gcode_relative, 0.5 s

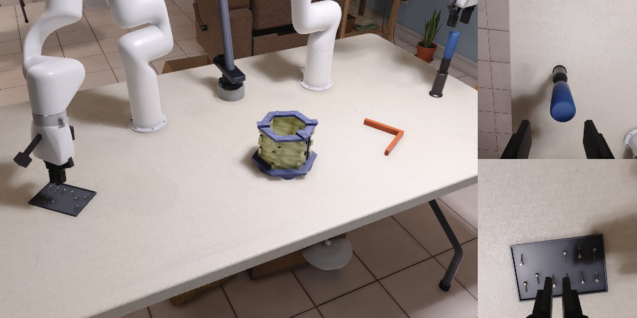R 323 -631 844, 13 -15 -98, -78 -63 -1, 10. L 305 697 1044, 0 0 -100, 10 -99 0, 56. Camera 1307 -566 1572, -72 33 -62, 42 91 0

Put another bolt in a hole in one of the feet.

T1 G91 G1 X-1.1 Y-13.0 Z-9.9 A-0.4 B0.3 C0.4 S10.7
